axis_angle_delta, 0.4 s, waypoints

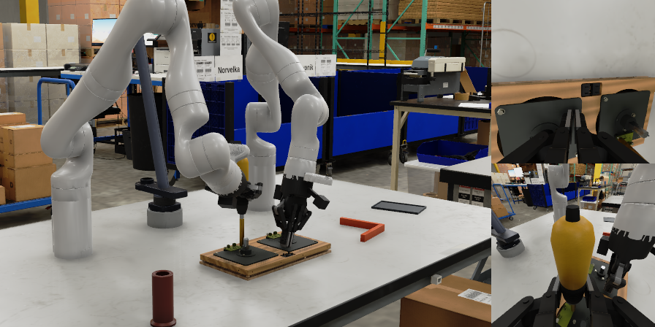R 386 -79 925, -45 78 -44, 87 49 -1, 30. L 439 26 812, 0 -26 -97, 0 -97 26, 4. Camera 1469 -1156 1275, -69 70 -18, 71 71 1

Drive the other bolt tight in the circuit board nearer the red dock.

right position: -0.5 0.2 -0.3; rotation: -0.73 -0.68 0.11 2.5; gripper: 0.0
left position: -0.2 0.0 -0.6; rotation: 0.28 0.17 -0.94 0.5; gripper: 0.7
